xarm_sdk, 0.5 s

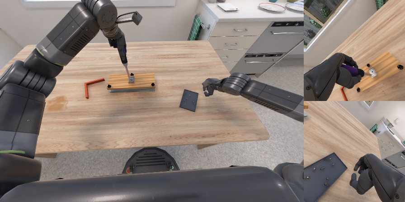R 465 -351 56, 0 0 -100, 99 -12 0, 1, tips 17 35 106, 18 59 108, 6 43 74, -10 41 66, -22 39 60. L 578 110 248, -9 4 -100, -100 -1 9, 22, tips 20 -28 124, 24 -65 126, 5 -64 125, -10 -43 56, -22 -42 51. Base. Head -3 53. Camera 109 -7 556, 53 -3 -85, -6 -100 0
right.set_servo_cartesian([465.3, -351.4, 55.6, 179.9, -0.1, 83.0])
right.set_gripper_position(9)
right.move_thumb(17.4, 35.1, 106.2)
right.move_index(18.2, 59.0, 107.7)
right.move_middle(6.2, 43.2, 73.9)
right.move_ring(-9.7, 40.5, 65.8)
right.move_little(-21.7, 38.8, 59.6)
left.set_servo_cartesian([577.8, 109.5, 248.3, 175.0, 2.4, -89.8])
left.set_gripper_position(193)
left.move_thumb(20.1, -27.8, 123.6)
left.move_index(23.8, -65.3, 125.6)
left.move_middle(5.1, -63.9, 124.6)
left.move_ring(-10.3, -43.0, 56.3)
left.move_little(-21.7, -41.5, 51.0)
base.move(0.0, 0.0, 0.0)
head.move(-3.4, 52.8)

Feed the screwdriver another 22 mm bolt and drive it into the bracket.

right.set_servo_cartesian([465.0, -350.6, 55.7, 179.9, 0.0, 82.9])
right.set_gripper_position(10)
right.move_thumb(17.4, 34.9, 106.2)
right.move_index(18.1, 58.5, 107.7)
right.move_middle(6.1, 43.2, 74.0)
right.move_ring(-9.7, 40.6, 65.9)
right.move_little(-21.5, 38.7, 59.5)
left.set_servo_cartesian([583.4, 110.6, 234.5, 175.2, 4.7, -90.0])
left.set_gripper_position(62)
left.move_thumb(18.5, -50.8, 115.6)
left.move_index(22.4, -53.3, 122.3)
left.move_middle(5.6, -53.8, 119.8)
left.move_ring(-10.2, -42.4, 56.3)
left.move_little(-21.2, -41.0, 51.3)
